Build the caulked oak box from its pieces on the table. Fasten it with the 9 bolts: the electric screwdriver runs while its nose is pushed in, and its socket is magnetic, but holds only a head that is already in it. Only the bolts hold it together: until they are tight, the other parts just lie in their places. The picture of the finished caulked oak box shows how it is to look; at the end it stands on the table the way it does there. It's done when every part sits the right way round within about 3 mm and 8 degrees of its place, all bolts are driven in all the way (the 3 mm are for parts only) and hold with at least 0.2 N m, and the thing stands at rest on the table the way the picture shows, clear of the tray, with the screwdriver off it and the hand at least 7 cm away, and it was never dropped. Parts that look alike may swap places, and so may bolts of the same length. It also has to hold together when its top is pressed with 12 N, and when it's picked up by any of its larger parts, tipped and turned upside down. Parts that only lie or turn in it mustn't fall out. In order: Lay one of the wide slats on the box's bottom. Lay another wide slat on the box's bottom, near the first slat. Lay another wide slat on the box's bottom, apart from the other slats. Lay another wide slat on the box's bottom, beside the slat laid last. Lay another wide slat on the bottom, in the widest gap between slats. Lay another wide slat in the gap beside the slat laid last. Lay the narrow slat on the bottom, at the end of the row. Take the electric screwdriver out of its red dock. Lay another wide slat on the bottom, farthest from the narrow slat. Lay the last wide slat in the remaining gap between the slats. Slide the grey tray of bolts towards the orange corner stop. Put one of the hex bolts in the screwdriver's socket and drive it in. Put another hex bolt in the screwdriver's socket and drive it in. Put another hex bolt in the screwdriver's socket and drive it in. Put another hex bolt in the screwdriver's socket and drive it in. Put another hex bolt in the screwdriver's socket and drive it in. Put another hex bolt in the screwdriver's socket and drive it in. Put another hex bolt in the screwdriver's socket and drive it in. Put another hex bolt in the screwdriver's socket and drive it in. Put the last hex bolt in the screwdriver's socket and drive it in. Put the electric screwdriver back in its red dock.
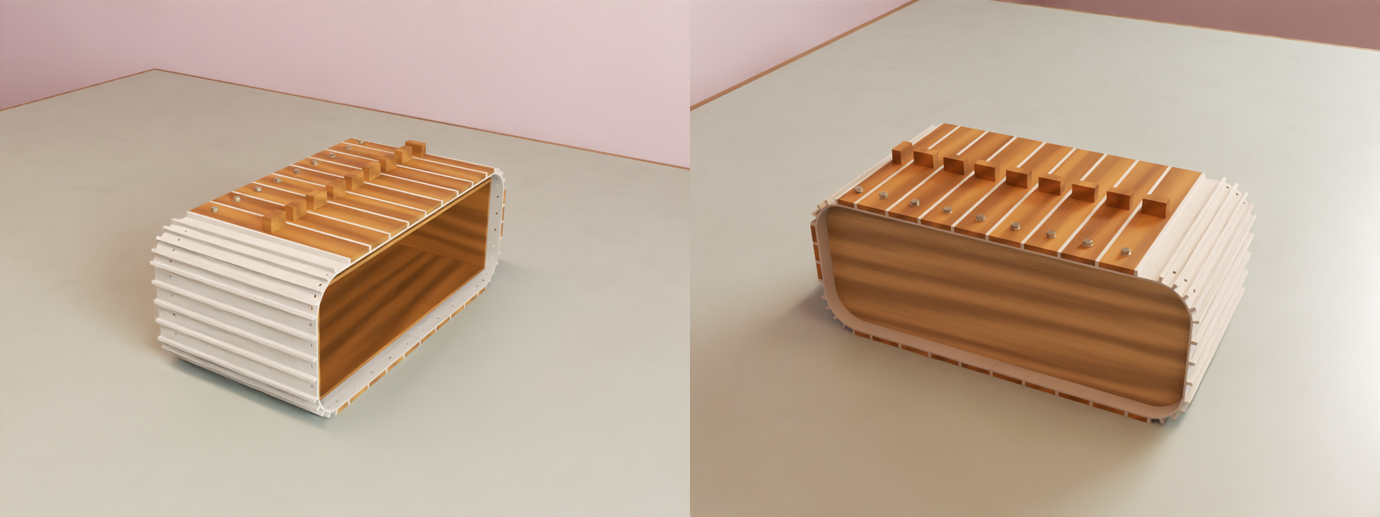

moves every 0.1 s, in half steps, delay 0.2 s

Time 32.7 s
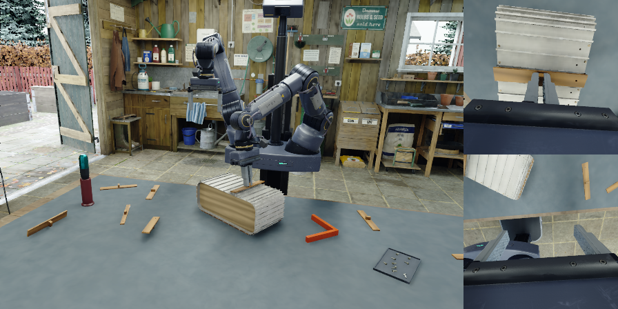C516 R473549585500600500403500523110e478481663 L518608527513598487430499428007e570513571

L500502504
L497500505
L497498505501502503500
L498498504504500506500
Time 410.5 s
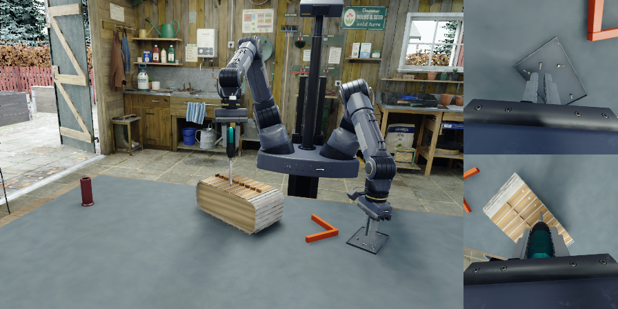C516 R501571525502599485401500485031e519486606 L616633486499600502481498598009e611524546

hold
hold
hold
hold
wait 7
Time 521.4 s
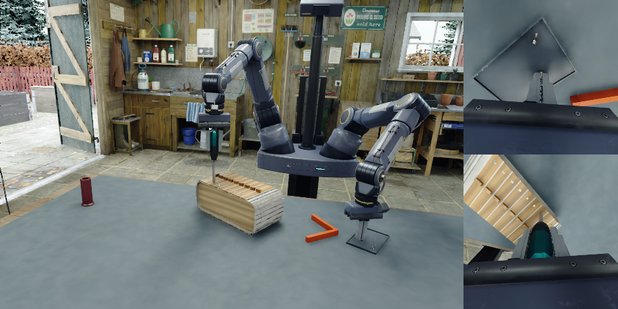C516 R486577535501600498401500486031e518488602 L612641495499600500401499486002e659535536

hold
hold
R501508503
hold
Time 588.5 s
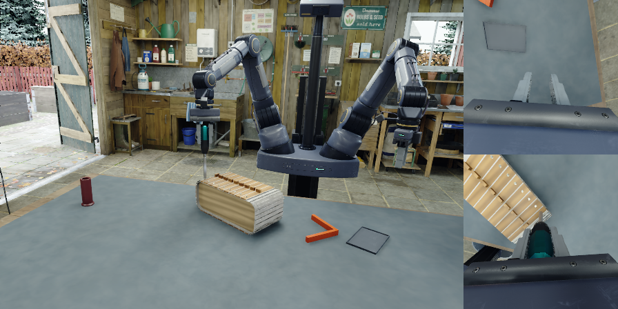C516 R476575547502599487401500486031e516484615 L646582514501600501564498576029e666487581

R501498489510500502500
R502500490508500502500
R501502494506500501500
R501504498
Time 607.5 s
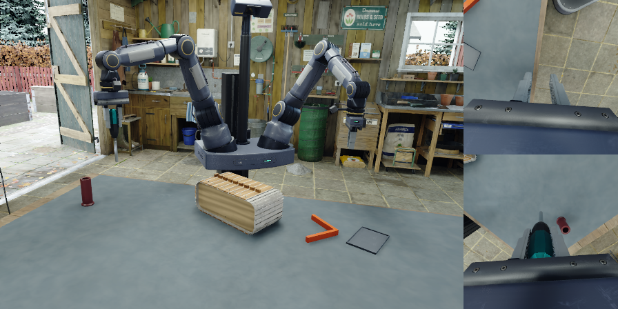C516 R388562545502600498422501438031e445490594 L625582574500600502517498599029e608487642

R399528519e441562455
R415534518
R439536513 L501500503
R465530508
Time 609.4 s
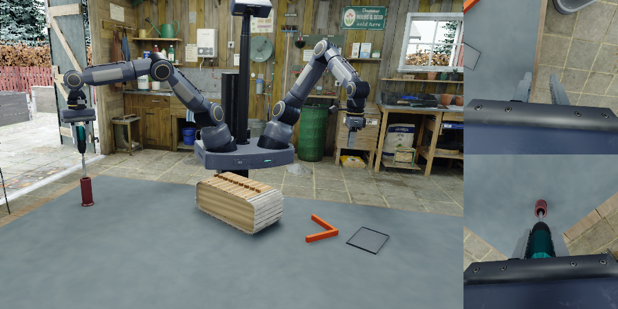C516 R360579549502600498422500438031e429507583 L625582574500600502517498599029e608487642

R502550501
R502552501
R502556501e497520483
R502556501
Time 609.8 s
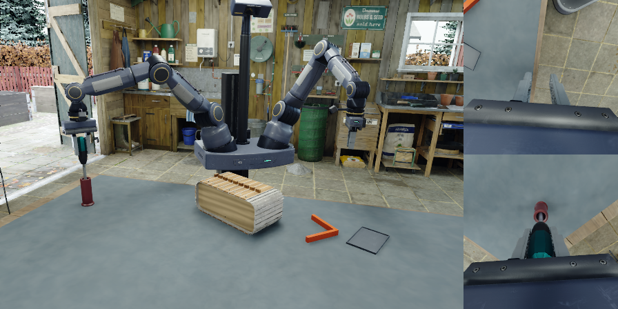C516 R360590549502600498422500438031e428509581 L625582574500600502517498599029e608487642

R501552503
R500540504499500502500
R502526505
R502512505
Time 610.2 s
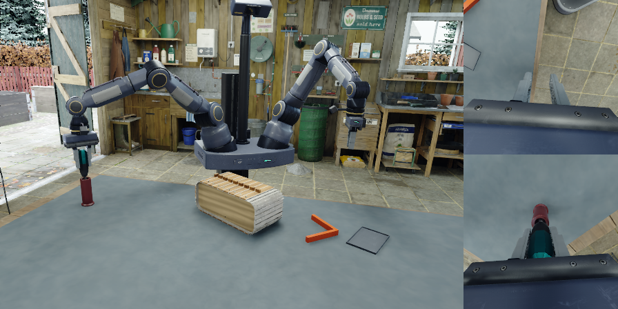C516 R360603549502600498422500438031e427514578 L625582574500600502517498599029e608486642

R501506503
R500504504
hold
hold
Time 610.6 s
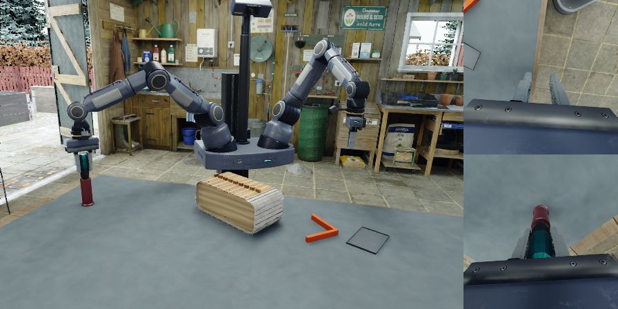C516 R360606549502600497422499438031e426515577 L625582574500600502517498599029e608486642

hold
hold
hold
hold
R498500504500500500527
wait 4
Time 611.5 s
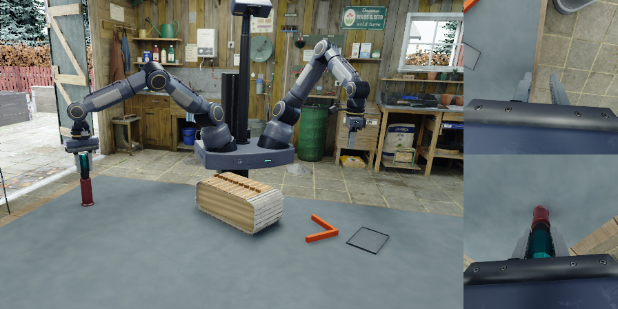C516 R360606549502600497422500438031e426516577 L625582574500600502517498599029e608486642

hold
hold
R503488504
R503474504
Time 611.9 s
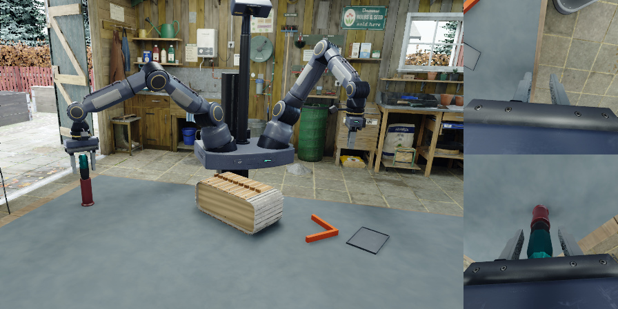C516 R360606549502600497422499438058e426516577 L625582574500600502517498599029e608486642

R504454502
R502438501
R499424502
R499418502
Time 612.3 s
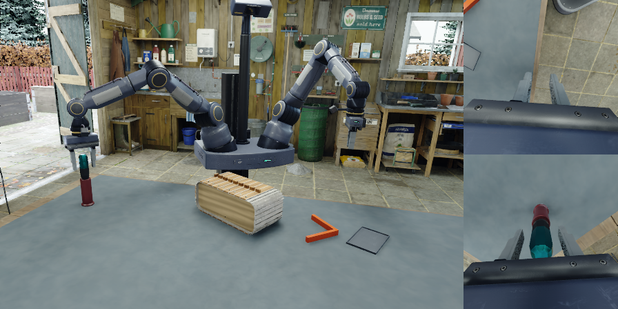C516 R360601549502600497422499438058e427513578 L625582574500600502517498599029e608486642

R513420501e522474510
R529426500
R556440493
R579454491
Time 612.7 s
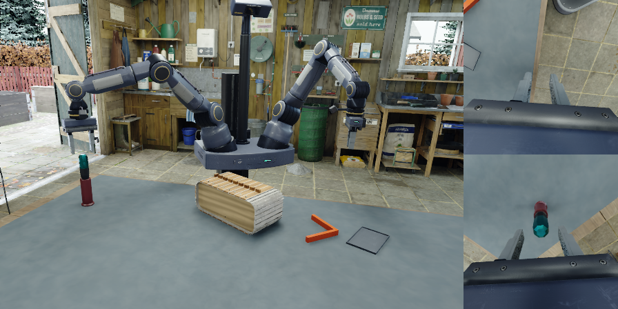C516 R361585549501600497422499438058e430507581 L625582574500600502517498599029e608487642

R596470487502500501500
R603482486
R605494483
R601498481
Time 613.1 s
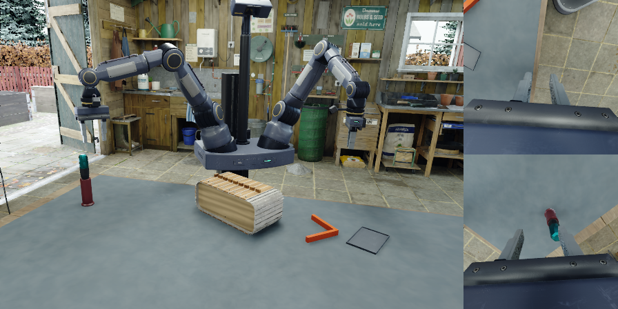C516 R379575546501600497422499438058e444493589 L625582574500600502517498599029e608487642

R604500480
R603502482
R602504484502500501500
R600504485
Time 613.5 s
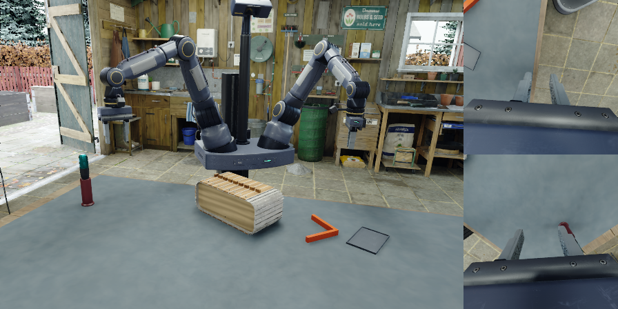C516 R399574543501600498422499438058e450487596 L625582574500600502517498599029e608487642

R600504485
R602506484e521490512
R600510485
R602512486
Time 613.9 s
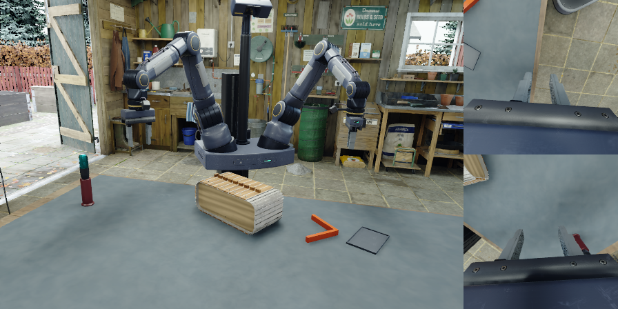C516 R423576538500600498422499438058e455483603 L625582574500600502517498599029e608487642

R598508488
R602506486502500501500
R598506484
R600508480
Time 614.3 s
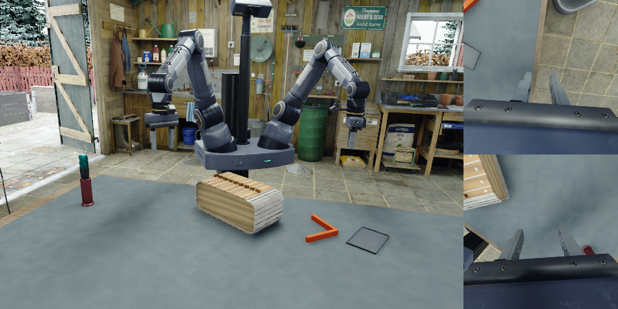C516 R442578535500600498422499438058e458482604 L625582574500600502517498599029e608487642

R599508482
R599506482
R587504483
R572502487
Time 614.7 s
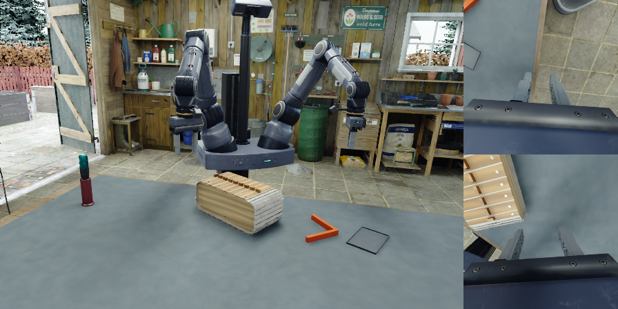C516 R464580531499600500422499438058e465482600 L625582574500600502517498599029e608487642

R552500493
R530500496e523502493
R513500500
hold
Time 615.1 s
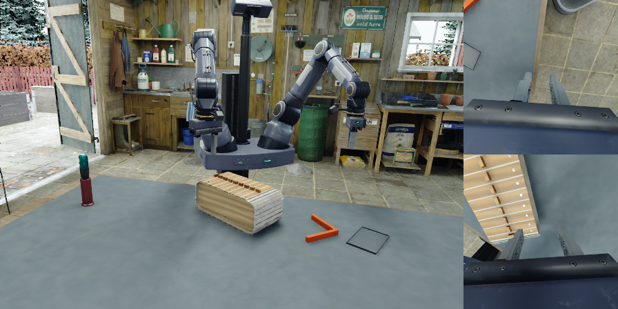C516 R480581528499600500422499438058e472483596 L625582574500600502517498599029e608487642

R499498502
hold
hold
hold
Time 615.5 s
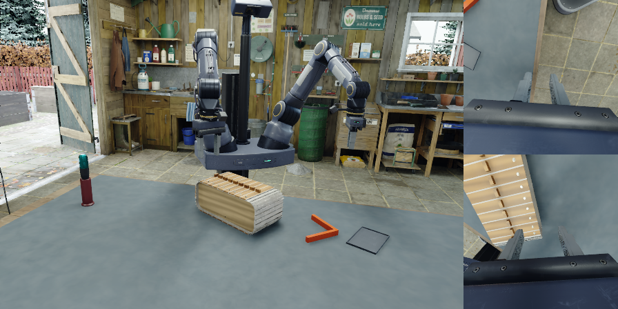C516 R482581528500600499422499438058e474483596 L625582574500600502517498599029e608487642

hold
hold
hold
hold
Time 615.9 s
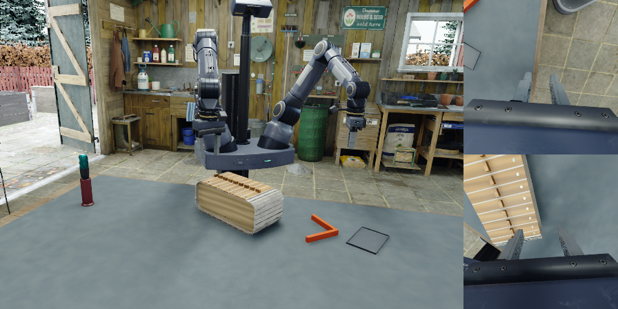C516 R482581528500600499422499438058e474483596 L625582574500600502517498599029e608487642

hold
hold
hold
hold
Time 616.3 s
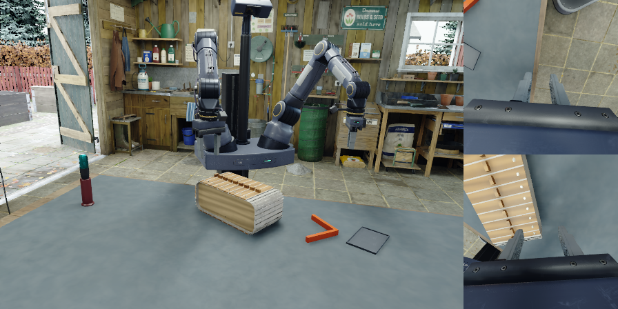C516 R482581528500600499422499438058e474483596 L625582574500600502517498599029e608487642

done
